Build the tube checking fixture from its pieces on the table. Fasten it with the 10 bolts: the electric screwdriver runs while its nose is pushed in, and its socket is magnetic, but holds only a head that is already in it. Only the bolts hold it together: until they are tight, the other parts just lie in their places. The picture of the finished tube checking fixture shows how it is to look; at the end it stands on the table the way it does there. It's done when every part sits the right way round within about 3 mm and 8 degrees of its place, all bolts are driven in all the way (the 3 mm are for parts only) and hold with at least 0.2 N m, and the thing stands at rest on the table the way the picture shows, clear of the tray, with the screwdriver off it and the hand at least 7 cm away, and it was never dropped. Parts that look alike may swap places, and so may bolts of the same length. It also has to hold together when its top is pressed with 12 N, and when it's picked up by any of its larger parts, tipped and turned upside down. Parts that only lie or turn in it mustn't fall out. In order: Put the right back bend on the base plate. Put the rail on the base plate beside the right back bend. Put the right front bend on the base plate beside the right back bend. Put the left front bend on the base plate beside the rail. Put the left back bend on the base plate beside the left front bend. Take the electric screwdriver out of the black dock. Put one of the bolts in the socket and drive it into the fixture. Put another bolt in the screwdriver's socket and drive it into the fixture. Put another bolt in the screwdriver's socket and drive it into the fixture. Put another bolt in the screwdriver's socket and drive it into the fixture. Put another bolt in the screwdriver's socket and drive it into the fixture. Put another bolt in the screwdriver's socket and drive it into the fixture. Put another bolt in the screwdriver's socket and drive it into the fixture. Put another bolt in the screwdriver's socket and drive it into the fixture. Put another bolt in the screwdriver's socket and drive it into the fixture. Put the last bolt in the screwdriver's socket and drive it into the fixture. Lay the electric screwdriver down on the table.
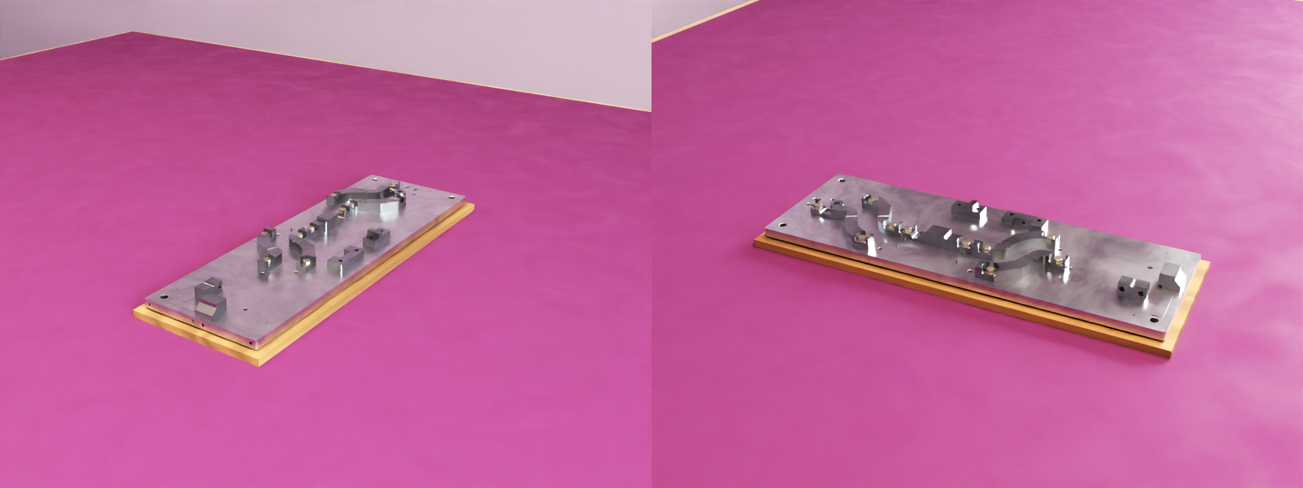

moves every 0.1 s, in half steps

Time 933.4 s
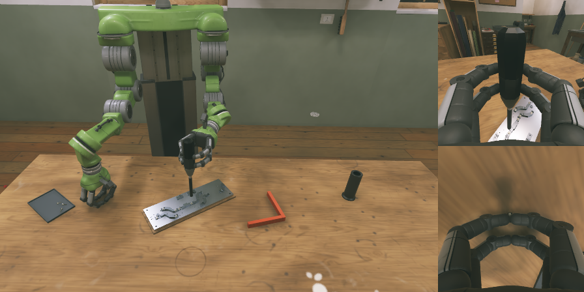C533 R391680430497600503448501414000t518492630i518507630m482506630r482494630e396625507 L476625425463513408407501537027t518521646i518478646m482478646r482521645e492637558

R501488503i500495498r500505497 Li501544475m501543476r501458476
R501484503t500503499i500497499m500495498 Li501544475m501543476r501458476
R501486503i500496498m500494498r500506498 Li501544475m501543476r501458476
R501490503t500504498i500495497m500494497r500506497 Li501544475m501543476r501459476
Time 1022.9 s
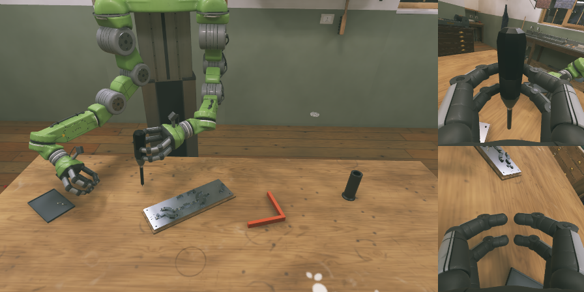C533 R388663427573552457489446416008t518488631i518512631m482511631r482488631e384620521 L440620431421510439438487578027t518521646i518478646m482478646r482521645e491622547

R478498499470462552500 L603506516493506492500i499543475r499459477
R478500501471458553500 L604508517494506493500i499543475r499459477
R480500500472456551500 L605506520494508493500i499543475r499459477
R480498500476454548500t500499500r500499500 L605506520493508492500i499543475r499459477
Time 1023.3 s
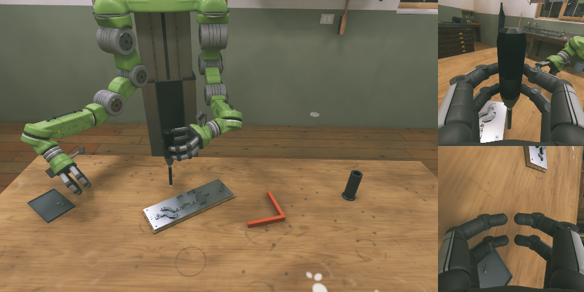C533 R384663427563569465537434434008t518488631i518512631m482512631r482488631e383620518 L463622435419512442442494581027t518521646i518478646m482478646r482521645e495623547

R478498499478450547500 L602508518493508492500i499543475r499459477
R478498499479448545500 L591512517494506495500i499543475r499459477
R481500498480446544500 L573516514495504496500i499543475r499459477
R480500500484444541500 L552518511497504497500i499543475r499459477
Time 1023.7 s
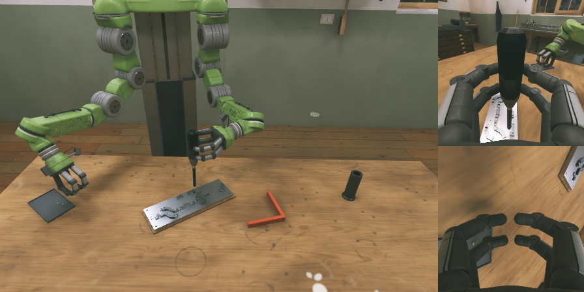C533 R380664427549583475577445468009t518487631i518512631m482512631r482488631e383620513 L480625439417513445445500583027t518521646i518478646m482478646r482521645e499623544

R478500499486442540500 L532518508i499543475r499459477e512494488
R477500498489440539500i500501500m500501500 L515516505498502499500i499543475r499459477
R477500496492438536500 L505514502i499543475r499459477
R479500497494438532500 L502510501i499543475r499459477
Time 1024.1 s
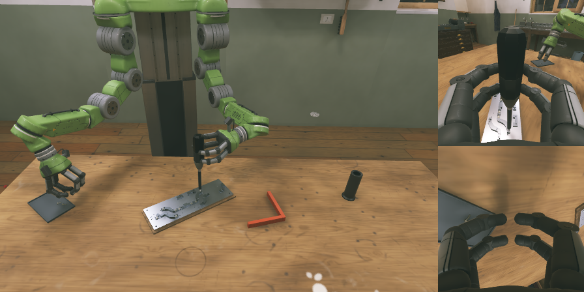C533 R375665427533593487594468512010t518487631i518513631m482513631r482487631e382619507 L483629439417513446446501584027t518521646i518478646m482478646r482521645e501622543

R479500497497436531500 Li499543475r499459477
R478500499499434530500 Li499543475r499459477
R478502499503434528500 Li499543475r499459477
R477502498504434526500t500499500r500499500 Li499543475m499542475r499459477
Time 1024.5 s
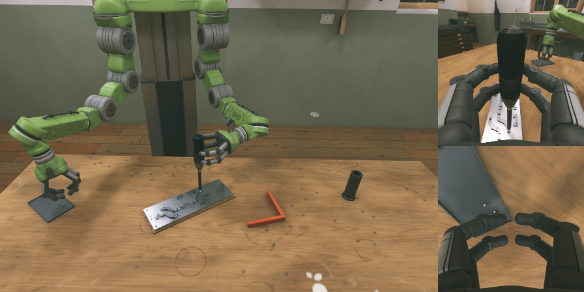C533 R369667428516599499581487557010t518487631i518513631m482513631r482487631e382618500 L483629439417513446446501584027t518521646i518478646m482478646r482521645e501622543

R477502498507432523500 Li499543475m499542475r499459477
R478502499510434522500 Li499543475r499459477
R481504498513436519500 Li499543475m499542476r499459477
R483508499515440516500 Li499543475m499542476r499459477
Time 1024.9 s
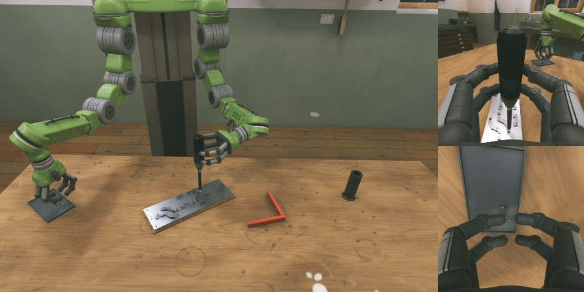C533 R363668428499599511545491589011t518486631i518513631m482513631r482487631e383618493 L483629439417513446446501584027t518521646i518478646m482478646r482521645e501622543

R485514500512452512500 Li499543475m499542476r499459477
R489518499509464509500 Li499543475m499542475r499459477
R493522501506478505500 Li499543475m499542475r499459477
R497520503503488503500 Li499543475m499542475r499459477
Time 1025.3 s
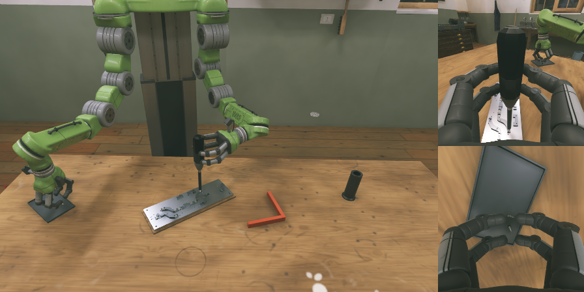C533 R360673428490598517524486596011t518486631i518513631m482513631r482487631e384619490 L483629439417513446446501584027t518521646i518478646m482478645r482521645e501622543

R501516503 Li499543475m499542476r499459477
R501510503 Li499543475m499542476r499459477
Li499543475m499542475r499459477
R501500503 Li499543475m499542475r499459477
